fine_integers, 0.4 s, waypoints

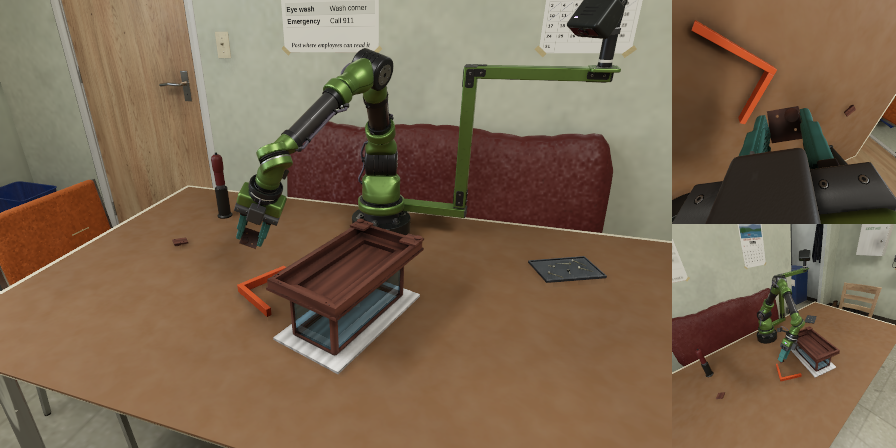R 395 -191 150, -13 -42 -90, 27 -88 38, 37. Camera 1206 332 625, -84 -33 -43, -35 94 -3
39548,-19070,15001,26890,3334,-2539,3738

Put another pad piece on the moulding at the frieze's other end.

45607,-12782,17971,28172,-82,2616,116
